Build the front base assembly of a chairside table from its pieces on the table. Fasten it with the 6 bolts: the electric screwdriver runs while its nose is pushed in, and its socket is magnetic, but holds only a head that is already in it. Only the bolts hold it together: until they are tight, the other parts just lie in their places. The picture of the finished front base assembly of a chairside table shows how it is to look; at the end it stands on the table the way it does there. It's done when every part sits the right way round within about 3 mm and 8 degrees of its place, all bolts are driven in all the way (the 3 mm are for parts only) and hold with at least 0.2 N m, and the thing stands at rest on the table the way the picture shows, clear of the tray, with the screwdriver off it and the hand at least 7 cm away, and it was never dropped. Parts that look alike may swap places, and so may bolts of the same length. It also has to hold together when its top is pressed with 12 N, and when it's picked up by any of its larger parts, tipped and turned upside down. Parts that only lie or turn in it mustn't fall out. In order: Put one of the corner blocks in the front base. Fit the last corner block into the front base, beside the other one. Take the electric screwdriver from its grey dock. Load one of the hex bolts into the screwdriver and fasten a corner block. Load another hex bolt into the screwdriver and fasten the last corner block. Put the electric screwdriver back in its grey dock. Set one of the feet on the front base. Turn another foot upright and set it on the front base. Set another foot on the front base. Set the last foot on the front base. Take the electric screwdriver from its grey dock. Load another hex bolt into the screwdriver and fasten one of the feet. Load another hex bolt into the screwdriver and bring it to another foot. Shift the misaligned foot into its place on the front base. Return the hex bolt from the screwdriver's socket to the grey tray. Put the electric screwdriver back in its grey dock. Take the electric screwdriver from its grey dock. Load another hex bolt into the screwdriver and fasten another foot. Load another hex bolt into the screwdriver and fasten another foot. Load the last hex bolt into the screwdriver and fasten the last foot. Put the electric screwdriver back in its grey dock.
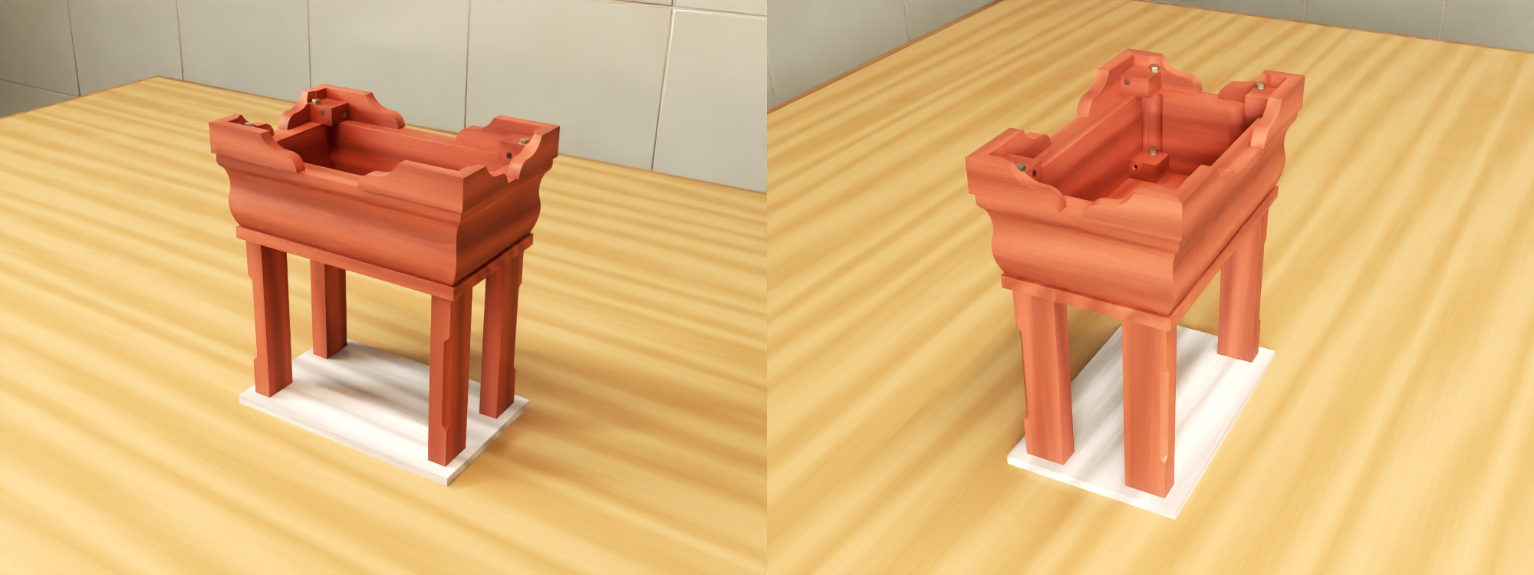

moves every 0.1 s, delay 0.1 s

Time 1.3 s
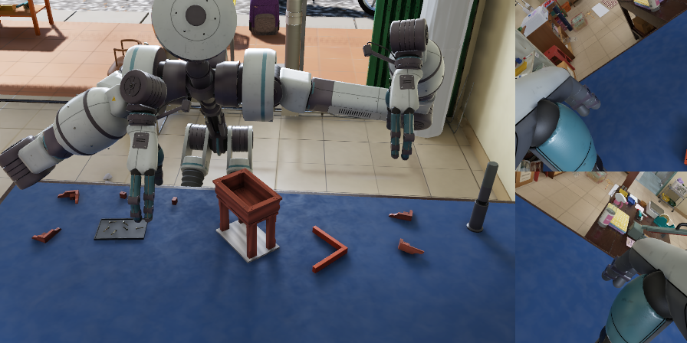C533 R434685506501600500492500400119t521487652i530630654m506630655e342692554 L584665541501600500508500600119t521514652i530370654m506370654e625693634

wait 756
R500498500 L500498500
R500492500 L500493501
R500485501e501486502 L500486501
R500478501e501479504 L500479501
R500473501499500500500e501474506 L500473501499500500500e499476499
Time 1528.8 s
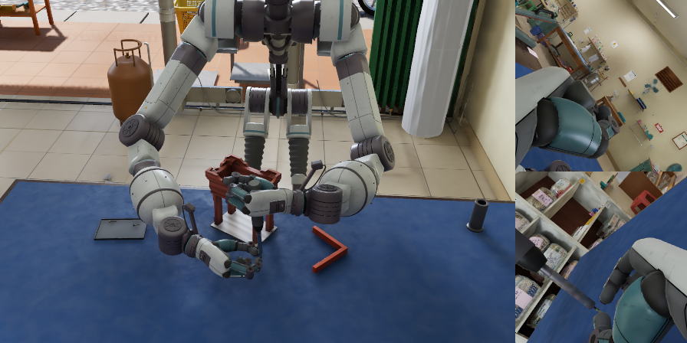C533 R499739511597515517517502402004t524541634i527576635m509554593e403716632 L478687521419496558558507581000t546420626i530448580m508450580e589721608

Lm500500499
hold
Li500500499
hold
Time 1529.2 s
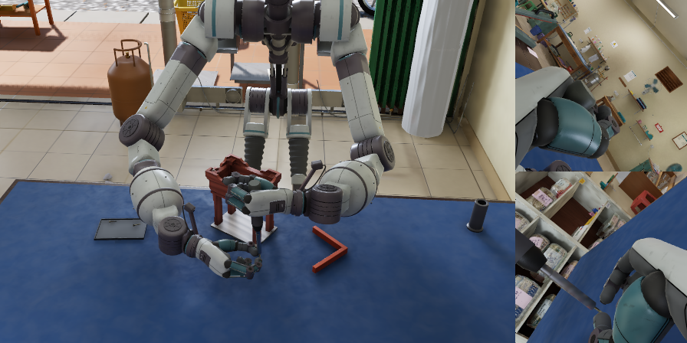C533 R499739511597515517517502402004t524541634i527576635m509554593e403716632 L478687521419496558558507581000t547420626i531448580m508450580e589721608

Li499500499
Lt498497498
hold
Li500501500
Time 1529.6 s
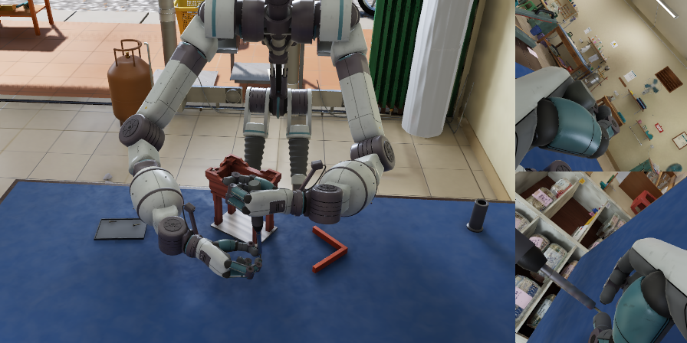C533 R499739511597515517517502402004t524541634i527576635m509554593e403716632 L478687521419496558558507581000t546420626i530448579m508450580e589721608

hold
Lt499497498
hold
hold
Lt500497498
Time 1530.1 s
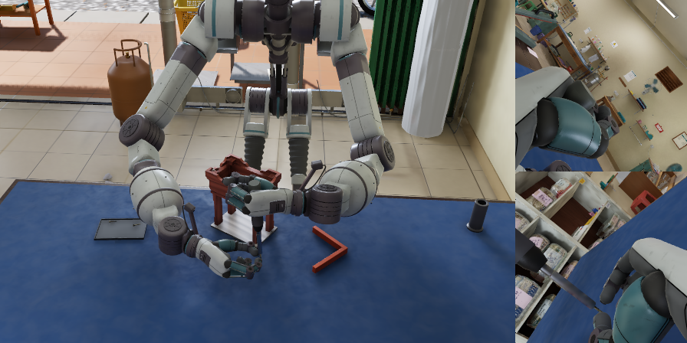C533 R499739511597515517517502402004t524541634i527576635m509554593e403716632 L478687521419496558558507581000t546420626i530448580m508450580e589721608

hold
hold
Li501500499m499500499
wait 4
Lm501500499
Li500501500
Lt499498499
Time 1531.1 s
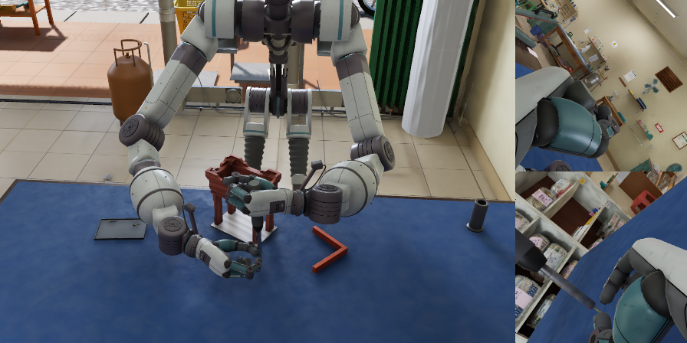C533 R499739511597515517517502402004t524541634i527576635m509554593e403716632 L478687521419496558558507581000t547420626i530448579m507450580e589721608

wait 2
Lt499499499i499500499
hold
Lt500500499
hold
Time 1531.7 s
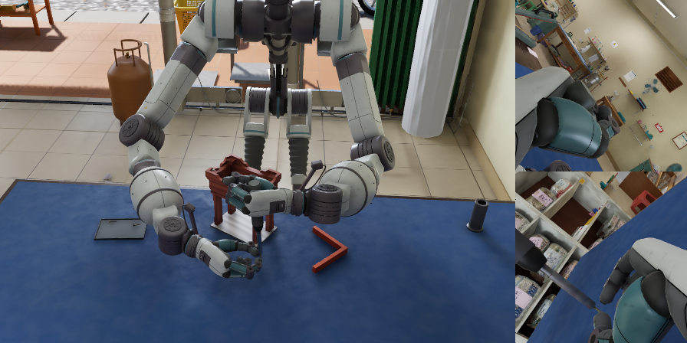C533 R499739511597515517517502402004t524541634i527576635m509554593e403716632 L478687521419496558558507581000t546420626i529448580m508450580e589721608

Lt500499499
hold
Li501500500
hold
Lt499498500
hold
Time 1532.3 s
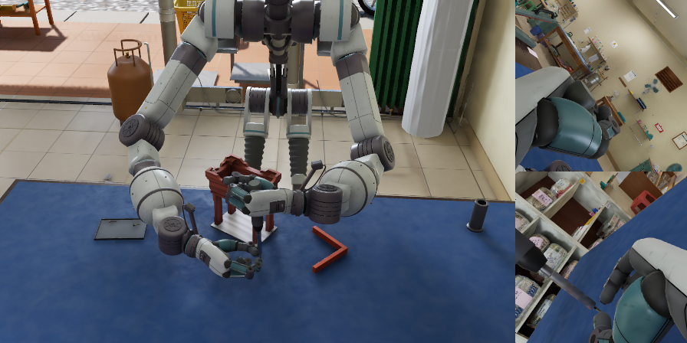C533 R499739511597515517517502402004t524541634i527576635m509554593e403716632 L478687521419496558558507581000t547420627i530448580m508450580e589721608

hold
Lt499498499
hold
Lt499498498
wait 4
Lm499500499
Lt498498498i500501499
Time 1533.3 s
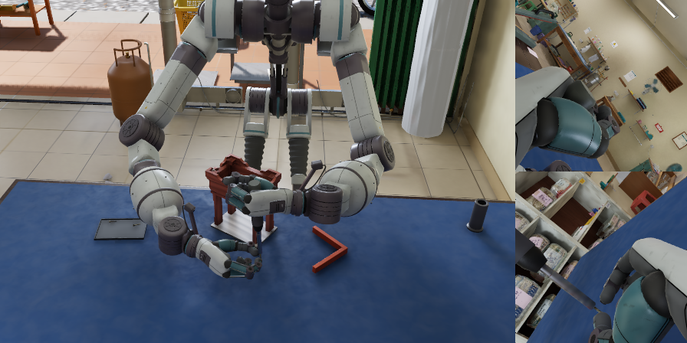C533 R499739511597515517517502402004t524541634i527576635m509554593e403716632 L478687521419496558558507581000t547420626i530448580m508450580e589721608

hold
hold
hold
R501500501 Lm501500500
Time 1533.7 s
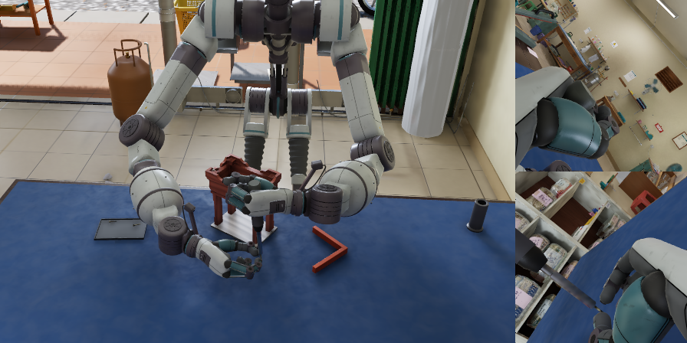C533 R499739511597515517517502402004t524541634i527576635m509554593e403716632 L478687521419496558558507581000t546420626i530448580m507450580e589721608

R502500501
R503500501 Lt499497499
R502500501
R501500501 Li499500500m500500499
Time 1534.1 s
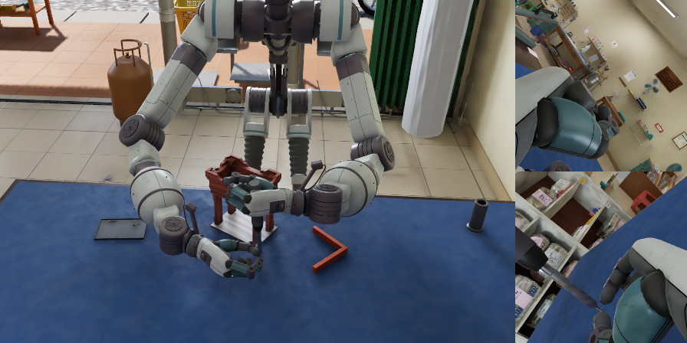C533 R500739511597515517517502402004t524541634i527576635m509554593e403716632 L478687521419496558558507581000t546420626i530448580m508450580e589721608

Rt500501500
hold
Rt500504498i500497499m500500499 Li500500499
Rt501507497i501494498m500500496 Lt500497498
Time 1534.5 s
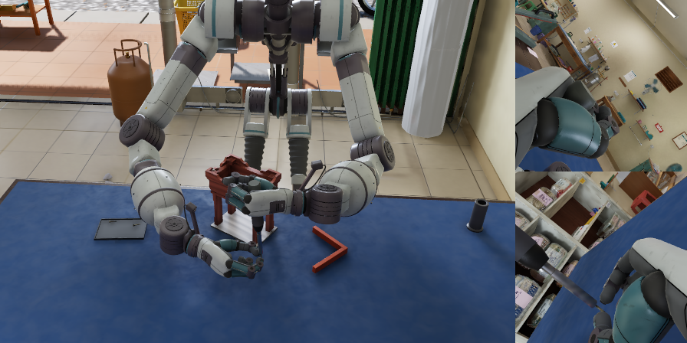C533 R500739511597515517517502402002t524542633i527576635m509554593e403716632 L478687521419496558558507581000t546420626i529448580m508450580e589721608

Rt501509496i501491496 Li501500499
Rm500500496
Rt499496502i499503502m500500503
Rt499494503i499504503
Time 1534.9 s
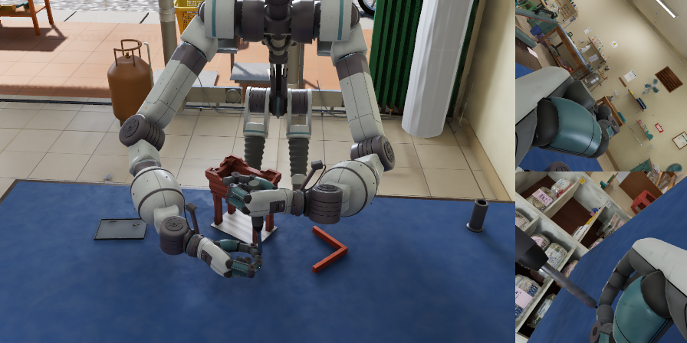C533 R500739511597515517517502402000t525549630i528569632m509554589e403716632 L478687521419496558558507581000t547420626i530448580m508450580e589721608

Rt499497502i499501502m500500502
Rt500503499i500496499m500500497 Lm500499499
Rt501508497i501492497
Rt501509497i501492497m500500496
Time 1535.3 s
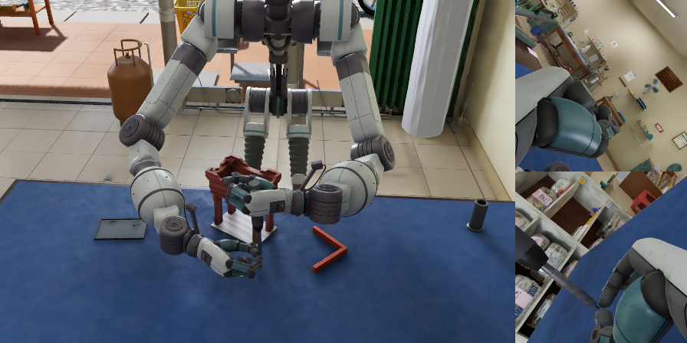C533 R500739511597515517517502402000t525548631i528568633m509554589e403716632 L478687521419496558558507581000t547420626i530448580m508450580e589721608

Ri501494498m500500496 Lt499498498
Rt501506498i501495498m500500496
Rt500504499i500496499m500500496 Li500501500
Rt500502500i500499500m500500496 Lm500500499
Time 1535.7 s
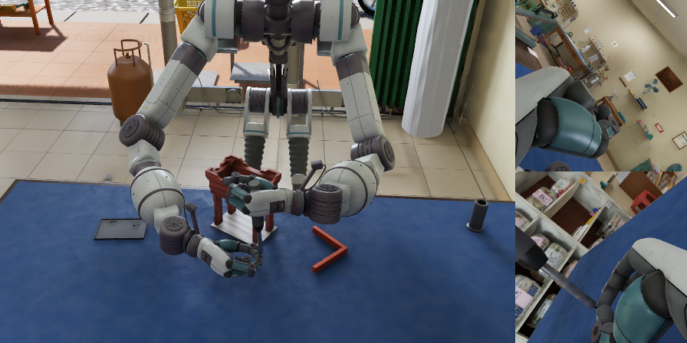C533 R500739511597515517517502402000t525550631i528566633m509554584e403716632 L478687521419496558558507581000t547420626i530448580m508450580e590721608

Rt500501500m500501499
Rm500501501
Rt500502499i500497499
Rt500503499
Ri501496499
Rt501504498i501496498
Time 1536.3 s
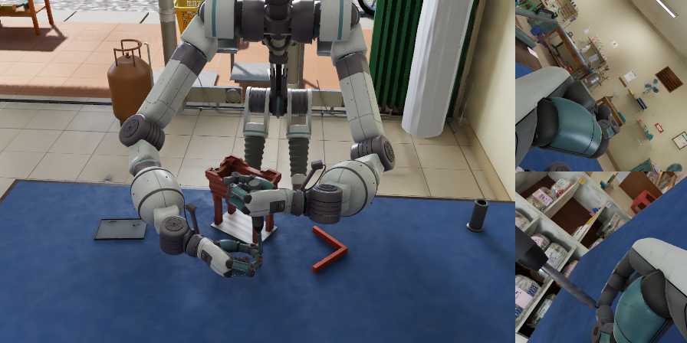C533 R500739511597515517517502402000t524550632i528566634m509555584e403716632 L478687521419496558558507581000t547420626i530448580m508450580e590721608

R501501501t501505498i501495498m500500499
R501502501t501506497m500500498
R501502500t501506498
R500502500t500503499i500497499
R500502500t500502499i500498499m500500502e499497498 Li500500499
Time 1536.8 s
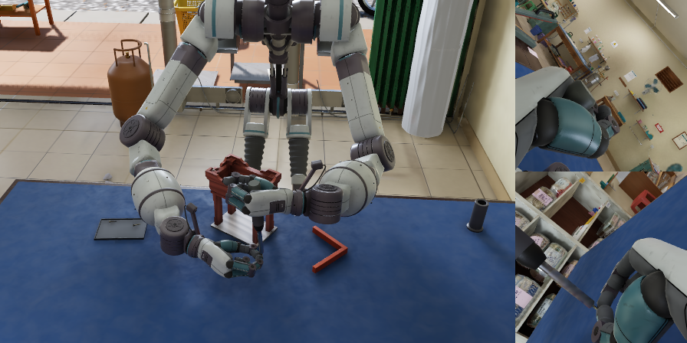C533 R500740511597515517517502402000t524550632i528566635m509555582e404716633 L478687521419496558558507581000t547420626i530448580m508450580e590721608

R500502500m500500503
R500502500t501503499i501497499 Lt498498499
Li500501499
Rt501504498i501496498
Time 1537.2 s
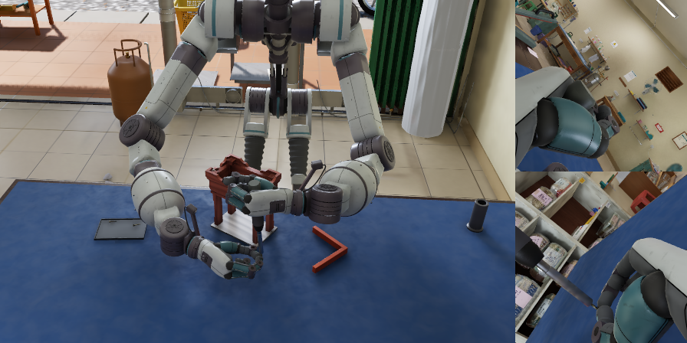C533 R500741511597515517517502402000t524550633i528566635m509555585e404716632 L478687521419496558558507581000t546420626i530448580m508450580e589721608

Rm500500499 Lm501500500
Rt501505498i501495498 Lt499498498
R500500500i500496498
Rt501502499i500498499
